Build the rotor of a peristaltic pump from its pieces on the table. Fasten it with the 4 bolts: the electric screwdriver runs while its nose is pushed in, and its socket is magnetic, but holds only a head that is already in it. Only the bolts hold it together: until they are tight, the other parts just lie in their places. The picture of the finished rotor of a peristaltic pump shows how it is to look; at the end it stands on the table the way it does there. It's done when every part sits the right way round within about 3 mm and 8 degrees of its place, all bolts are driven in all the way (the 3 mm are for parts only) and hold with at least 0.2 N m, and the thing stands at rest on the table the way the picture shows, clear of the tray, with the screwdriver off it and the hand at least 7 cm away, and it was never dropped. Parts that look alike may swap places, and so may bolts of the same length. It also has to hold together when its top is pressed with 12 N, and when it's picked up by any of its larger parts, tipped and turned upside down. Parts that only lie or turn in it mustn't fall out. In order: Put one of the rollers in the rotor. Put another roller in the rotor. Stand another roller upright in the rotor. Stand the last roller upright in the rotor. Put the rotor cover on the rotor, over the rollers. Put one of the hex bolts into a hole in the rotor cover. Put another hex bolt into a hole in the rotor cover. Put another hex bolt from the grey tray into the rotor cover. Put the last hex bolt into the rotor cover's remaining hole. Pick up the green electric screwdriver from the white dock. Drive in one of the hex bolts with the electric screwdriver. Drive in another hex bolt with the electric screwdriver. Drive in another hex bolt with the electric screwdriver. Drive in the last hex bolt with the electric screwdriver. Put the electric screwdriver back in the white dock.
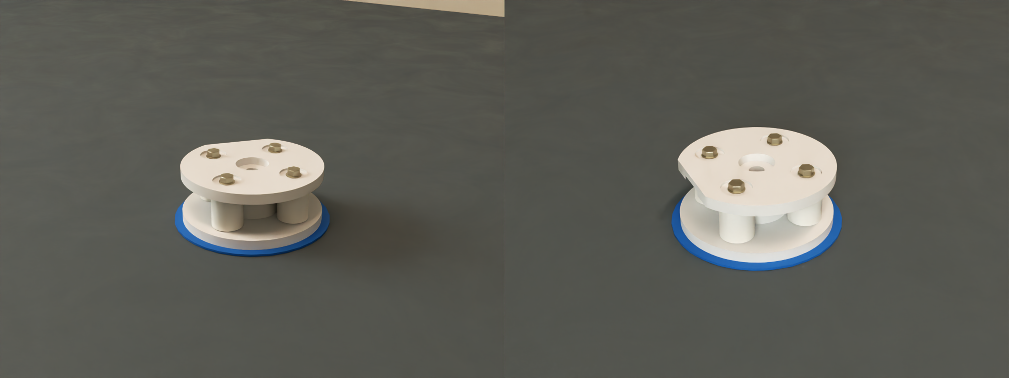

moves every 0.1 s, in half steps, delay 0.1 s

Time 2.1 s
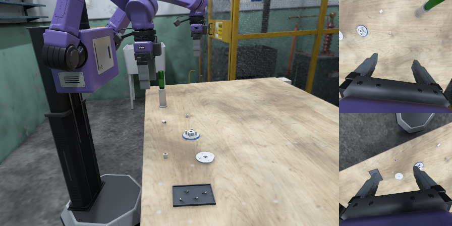C522 R481548432501600500511500599094e423460482 L531542525501600500513500599094e462472572

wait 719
R499500498 L499500498 B500500496
R491500491500502500500 L500500487500502500500 B500500483
R475500477500508500500e499500503 L499500462500508500500 B500500466
R457500462500512500500e498502505 L496500438500512500500 B500500455
R454500460500514500500 L493500435500514500500 B500500459
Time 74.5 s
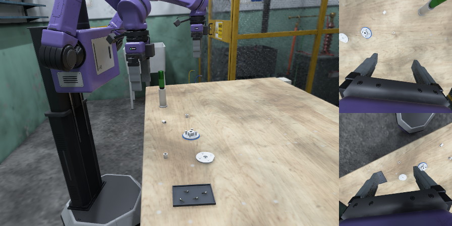C522 R474548426501600499519501598094e421460481 L530542514500600499520500598094e464472568

R473500479500506500500 L493500466500506500500 B500500476
R509498511500498500500 L502500518500498500500
R541498535498490501500 L511500558500490500500
R549498539498488501500 L513500566500488500500
R537500526e503500498 L509500545500490500500
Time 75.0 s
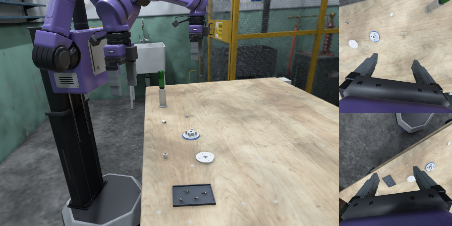C522 R467548421501600499525501597094e418460480 L529542506500600500527500596094e467473562

R518502509502494499500 L502498521
L498498504
R500500500
hold
hold
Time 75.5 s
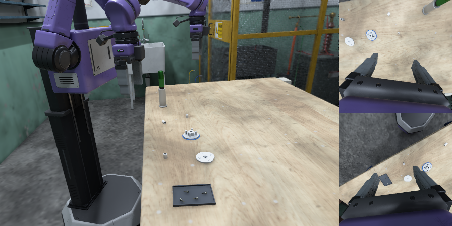C522 R470548422501600500523500597094e418460479 L529542509501600500524500597094e467472564

hold
hold
hold
hold
hold
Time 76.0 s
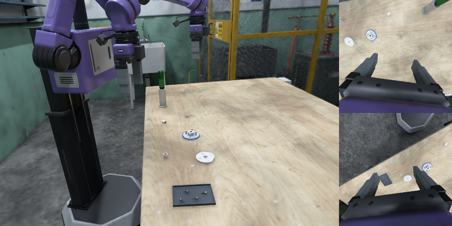C522 R470548422501600500523500597094e418460479 L529542509501600500524500597094e467472564

hold
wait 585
R500502500501498502500
R497514499499490506500e505500487
R496534498499476513500e513498469
R495556496500460522500e522498447
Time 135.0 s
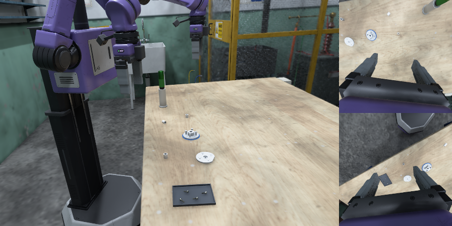C522 R469549422500600500520500598094e418460478 L529542509501600500524500597094e467472564

R495578496503442527500e532502423
R499596496506424530500e540508403
R508610497509408528500e545518385
R517618500510396522500e548530371
R531622506515390514500e545542363
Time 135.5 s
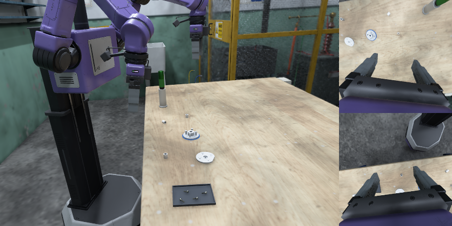C522 R469564421483598499480498598094e425461463 L529542509501600500524500597094e467472564

R545622513518388502500e539554361
R560616517522390493500e532566362
R568604519520396484500e522572372
R571590520519408478500e513574383
R568572519516422474500e504570398
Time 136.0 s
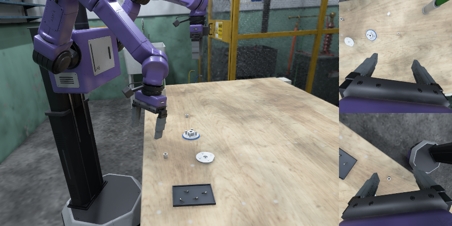C522 R479590424483598496414487550094e433475431 L529542509501600500524500597094e467472564

R562556516514438474500e497562417
R551540511510454476500
R536526507507468481500e494534458
R521512503
hold
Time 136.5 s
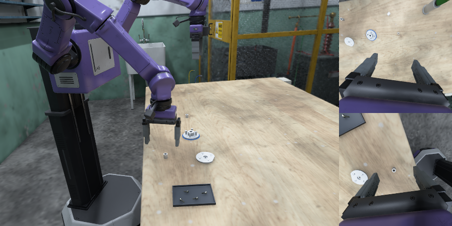C522 R490600426499600501401499513094e433485418 L529542509501600500524500597094e467471564

hold
hold
hold
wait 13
R500502500500500500481
R501512502
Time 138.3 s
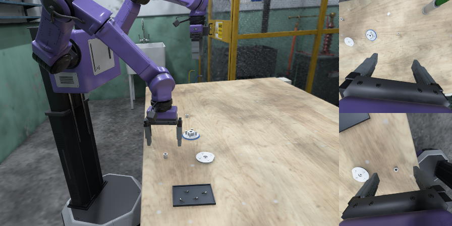C522 R490600426500600501401500511094e433485418 L529542509501600500524500597094e467471564

R501522502500500500460
R500532500500500500460
R499536498500500500477
R499540498
R501538497
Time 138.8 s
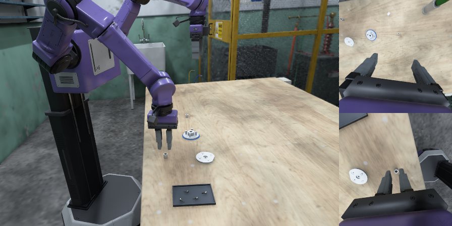C522 R490605426500600501401500511022e436488418 L529542509501600500524500597094e467471564

R502536499
R500532500
R499528503
R499522503
R498514501
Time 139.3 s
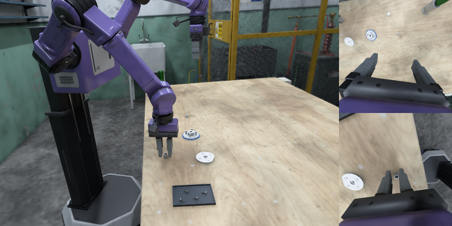C522 R491612426500600501401500511022e439491418 L529542509501600500524500597094e467471564

R500508500
hold
hold
hold
R500500500500500500486
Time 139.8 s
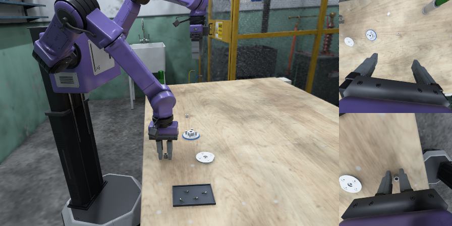C522 R491614426500600501401500511022e440493419 L529542509501600500524500597094e467471564

hold
hold
R500500500
hold
R500500500500500500495
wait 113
R501496502 L498502501
R504482507499494498500 L494516502
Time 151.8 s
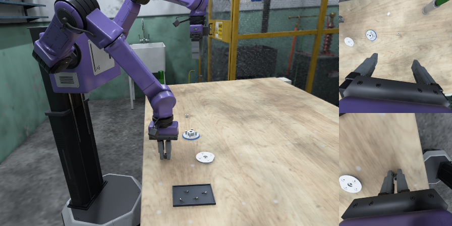C522 R491614426500600501401500511013e440493418 L529542509501600500524500597094e467471564

R511466517496484498500 L489536502500504500500
R529456536494462494500 L483564504500518500500
R546452558491442494500 L477586506500536500496
R564458577488424493500 L474602508500558500500
R579464592486414490500e531502539 L471608507500576500490
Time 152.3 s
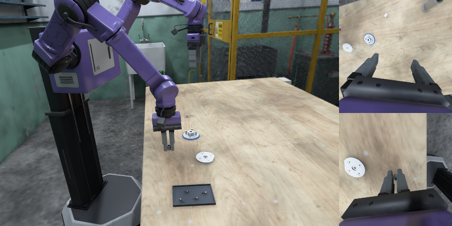C522 R497606434504600497401503484013e441489423 L526555509500600500539500592090e468472565

R586474599486408490500 L474606508500586500500
R589480604485404488500 L474600508498590501487
R589486604485404488500 L477594508498592501500
R584492600485406488500 L478592507498592501486
R575500589486412490500 L480590506499592498500e545542523
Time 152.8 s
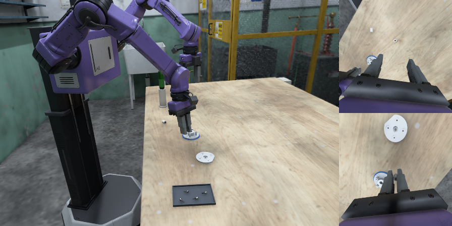C522 R513602452513599492428504431013e448491430 L521574511500600500582500557054e474477568

R560508575487420492500 L480588506499592498487
R543518553490438492500 L482584505499592498500
R527524533494454494500 L482582505500592500491
R513520515497474495500 L482580505500590500500
L481578503500590500500
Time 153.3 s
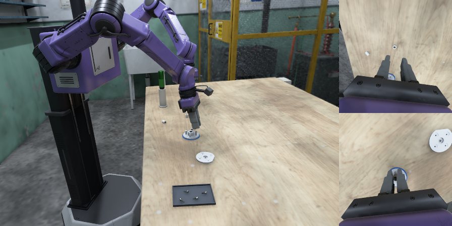C522 R523605465521597493470500405013e455499436 L517593512500600500599500489031e484488572

R501504502 L485572503500584500500
L488564503499574498500
L495556503499556498500e524546508
L497548502499540498503
R500500500 L500534500500522500500
